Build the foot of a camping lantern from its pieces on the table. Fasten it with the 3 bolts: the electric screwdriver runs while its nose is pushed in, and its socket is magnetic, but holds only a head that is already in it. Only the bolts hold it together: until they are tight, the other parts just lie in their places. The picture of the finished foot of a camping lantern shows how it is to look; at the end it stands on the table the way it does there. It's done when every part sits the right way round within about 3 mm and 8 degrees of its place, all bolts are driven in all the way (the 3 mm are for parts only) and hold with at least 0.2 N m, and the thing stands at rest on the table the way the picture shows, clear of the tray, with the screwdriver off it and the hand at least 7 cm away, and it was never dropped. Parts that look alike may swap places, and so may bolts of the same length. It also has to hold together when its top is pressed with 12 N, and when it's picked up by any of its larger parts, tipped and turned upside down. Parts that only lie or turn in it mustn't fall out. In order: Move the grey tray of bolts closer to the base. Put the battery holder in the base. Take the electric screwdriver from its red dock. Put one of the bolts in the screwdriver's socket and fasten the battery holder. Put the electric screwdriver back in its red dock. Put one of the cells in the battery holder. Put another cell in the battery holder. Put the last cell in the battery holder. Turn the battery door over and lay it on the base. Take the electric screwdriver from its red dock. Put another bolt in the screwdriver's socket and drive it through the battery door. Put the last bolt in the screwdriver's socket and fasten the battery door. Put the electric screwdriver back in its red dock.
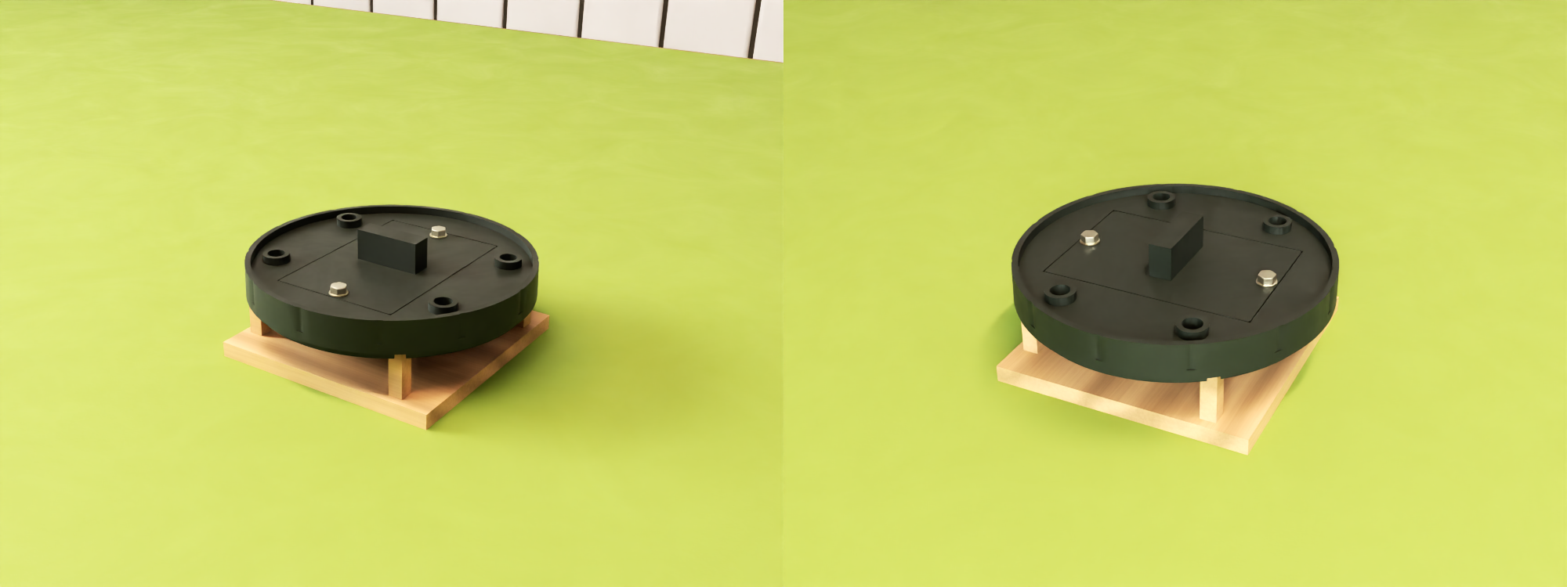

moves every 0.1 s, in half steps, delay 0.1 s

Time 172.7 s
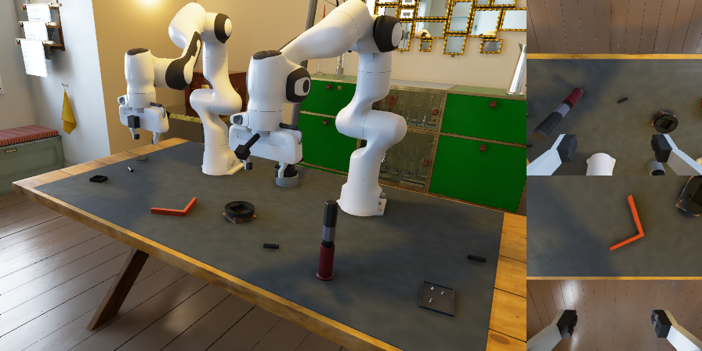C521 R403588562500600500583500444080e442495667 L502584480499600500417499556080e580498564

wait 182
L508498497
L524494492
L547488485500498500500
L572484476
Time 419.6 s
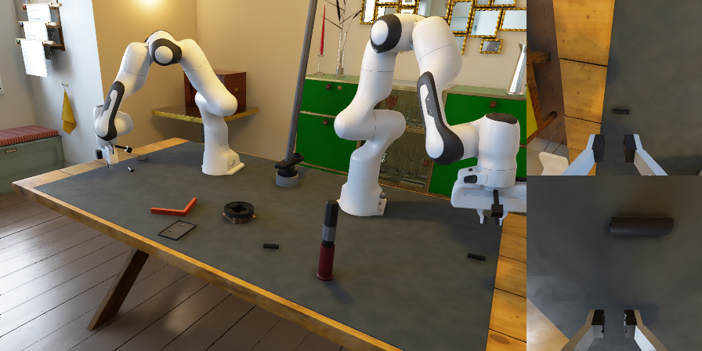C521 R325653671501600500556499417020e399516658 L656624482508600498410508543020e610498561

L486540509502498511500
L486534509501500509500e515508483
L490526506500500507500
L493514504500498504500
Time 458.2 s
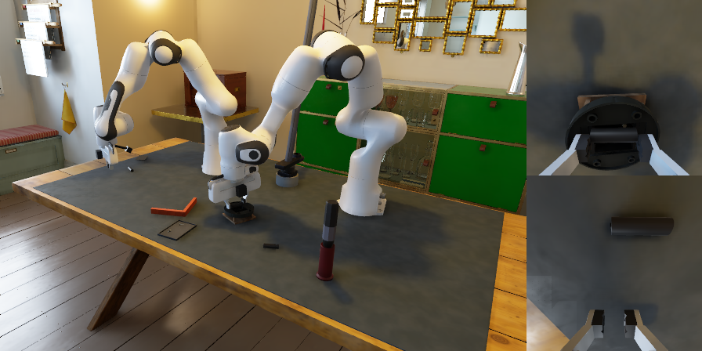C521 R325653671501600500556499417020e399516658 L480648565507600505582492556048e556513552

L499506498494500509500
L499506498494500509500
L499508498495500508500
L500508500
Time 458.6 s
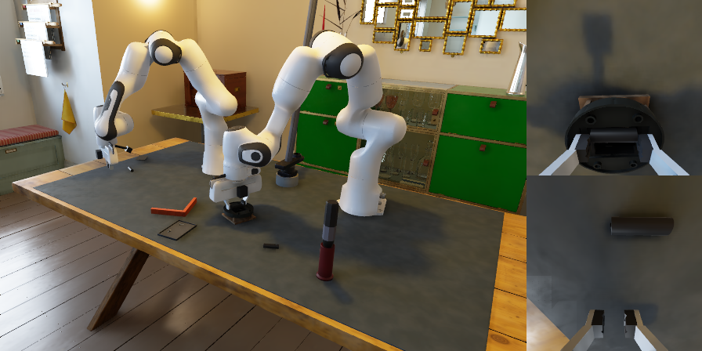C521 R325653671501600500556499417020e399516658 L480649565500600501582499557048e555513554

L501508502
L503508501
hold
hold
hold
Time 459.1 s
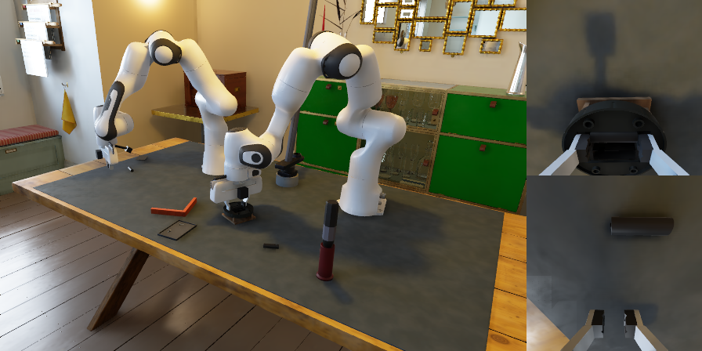C521 R325653671501600500556499417020e399516658 L480650565500600500582500557048e554513554

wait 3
L500506500500500500514
L500506500500500500503
L500502500
L500500500
hold
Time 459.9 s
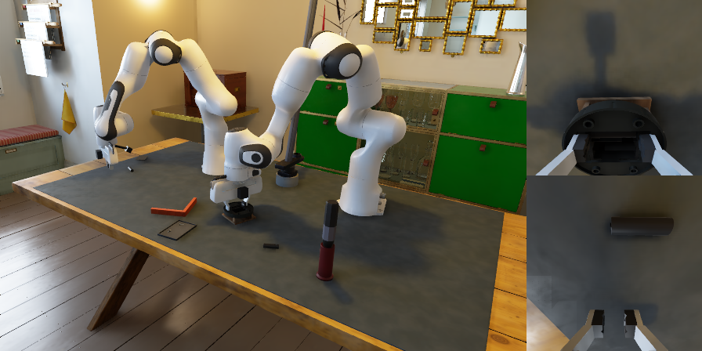C521 R325653671501600500556499417020e399516658 L480650565500600500582500557051e554513554

hold
hold
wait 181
L500496500
L500490500
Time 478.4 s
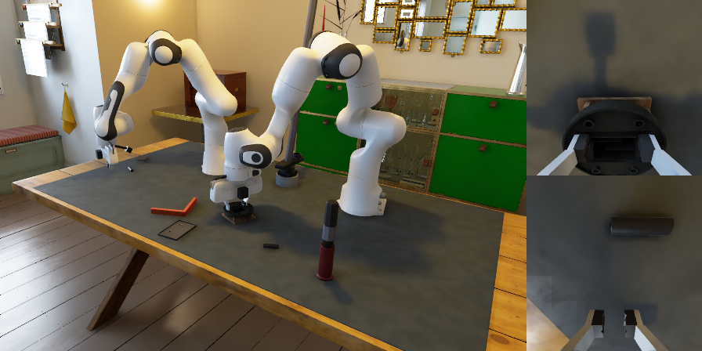C521 R325653671501600500556499417020e399516658 L480650565500600500582500557051e554513554

L500478500
L501464502
L501458502
L500466500
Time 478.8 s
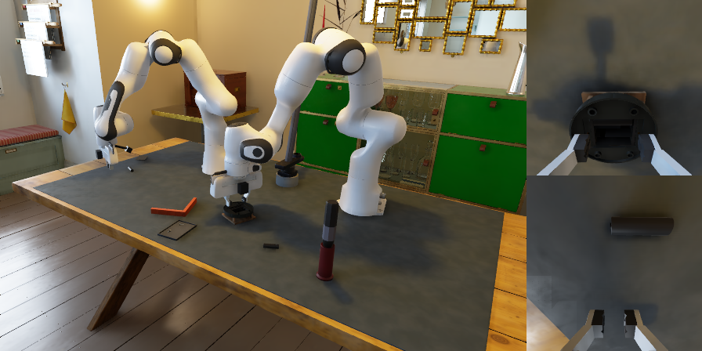C521 R325653671501600500556499417020e399516658 L480643565500600500582500557051e559509557

L501480497
L500492500
L500498500
hold
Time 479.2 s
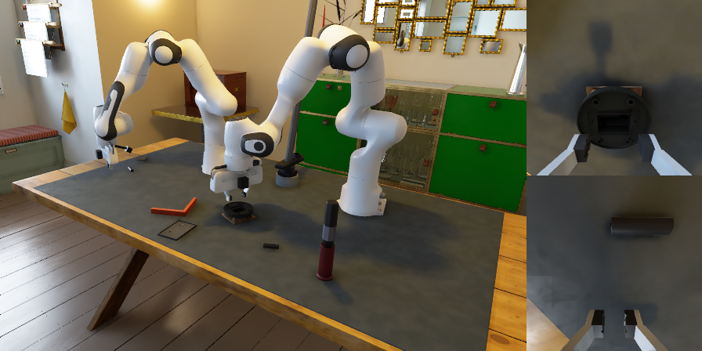C521 R325653671501600500556499417020e399516658 L480640565500600500582500557051e560508558

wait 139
R500500500500500500508
R509500504
R523502507500500500527
R545500514500502500500
R566500522500502500529
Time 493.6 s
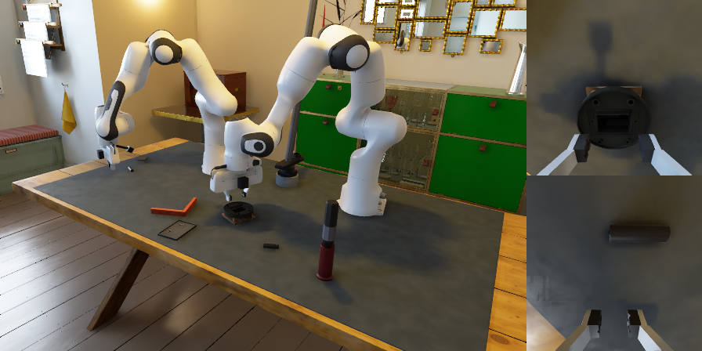C521 R328653672501600500556499417042e400514659 L480640565500600500582500557051e560508558

R575498526500502500500
R574502524500502500504
R556506517
R530514510
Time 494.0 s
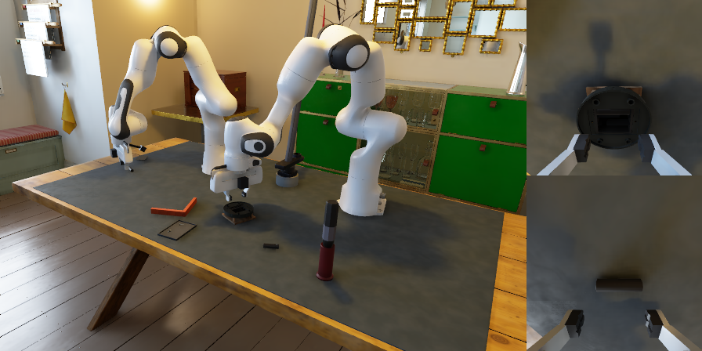C521 R343653677500600500554500416065e405509663 L480640565500600500582500557051e560508558

R509514504
R501512502
hold
hold
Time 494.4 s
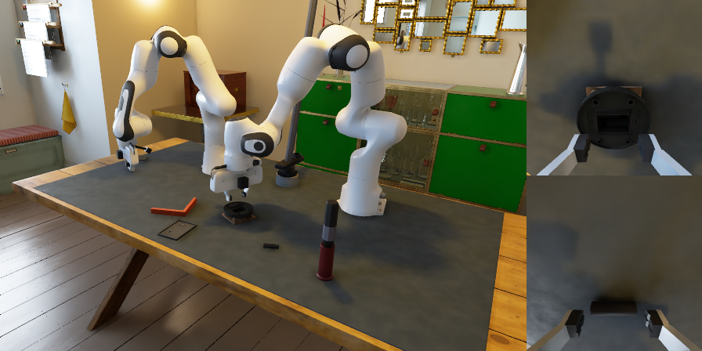C521 R345655678500600500554500416065e403510663 L480640565500600500582500557051e560508558

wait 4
R500500500500500500492
hold
hold
R500500500500500500492
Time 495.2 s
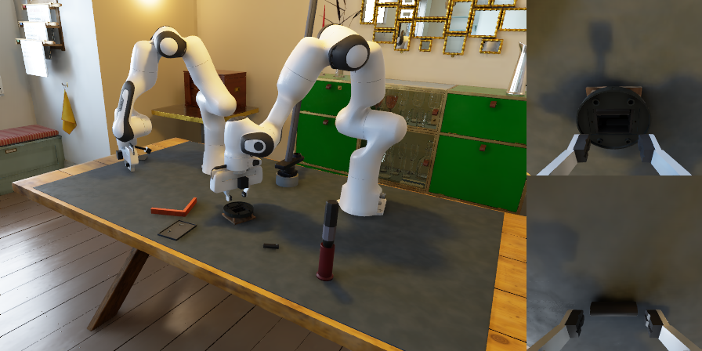C521 R345655678500600500554499416057e403510663 L480640565500600500582500557051e560508558

hold
R500500500500500500492
hold
R500500500500500500492
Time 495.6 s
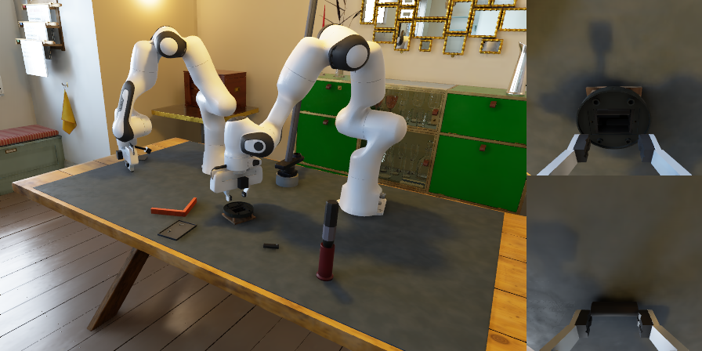C521 R345655678500600500554499416048e403510663 L480640565500600500582500557051e560508558

hold
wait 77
L502500499500500500503
R502486499 L507496489500504500500
R502468499 L516492476500508500494
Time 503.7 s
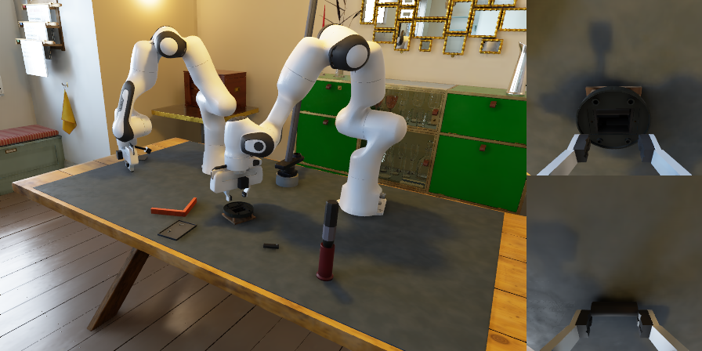C521 R345653678500600500554500416048e404510663 L481640563500600500583500555054e561507558

R503440489500492500500 L533488451500516500500
R508424476502482499500 L550488429500524500500
R521436447500462500500 L561488412500528500500
R534466419500442500500 L565488412500528500492
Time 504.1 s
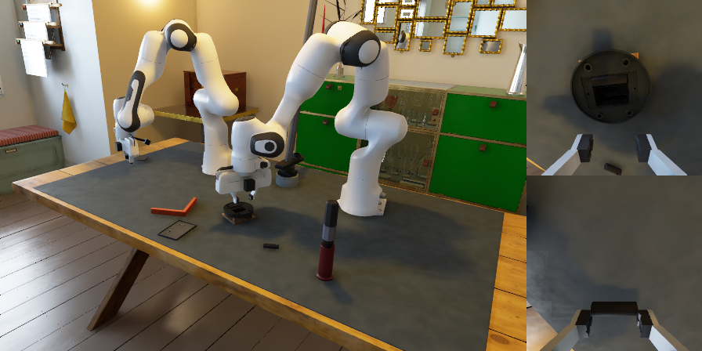C521 R347641672500600500566500424048e417501669 L490638551500600500591500542045e569504557

R541490403500430500500 L567490411500528500500
R544496401500428500500 L564490410500528500494
R548500404500428500500 L561488410500528500500
R548498404500426500500 L561486410499528498495
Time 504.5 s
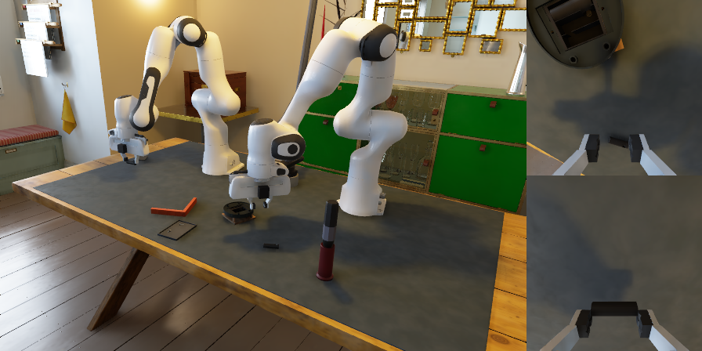C521 R358640649500600501597500474048e423499669 L505635529499600500598501518026e578501557

R553500408499426498500 L564486410499528498500
R554498409499426498500 L563486413500528500496
R558498412499424498500 L563490413500528500500
R562500411499424498500 L560496415499526498500
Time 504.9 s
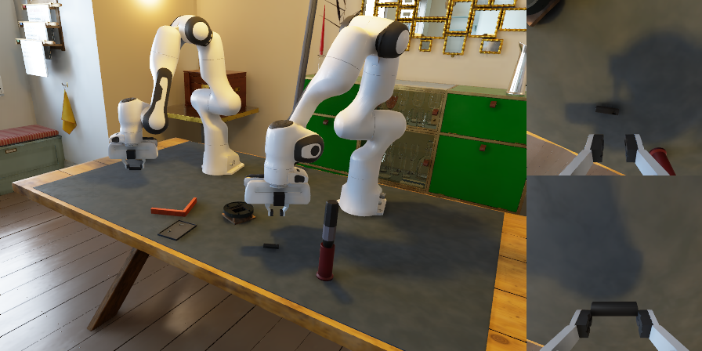C521 R368639633500600501597500523048e427498666 L517633513499600500600501499022e585499557

R566500414499424498500 L549514431499522498500
R565498416500424500500 L534532453500516500500
R566498421500424500500 L518536477
R568500424499424498500 L506530491499502498503
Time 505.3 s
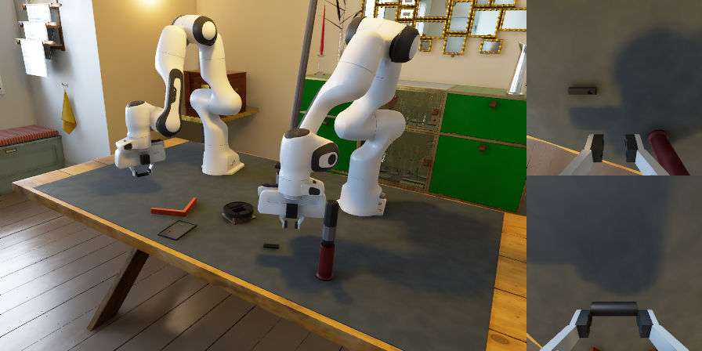C521 R382639615499600501569499572048e431498663 L525638502499600500599501487022e588503548

R570500428499424498500 L497516499
R571500429499424498500 L498506501500500500497
R576500429499424498500
R581500433499426498500 L501500502
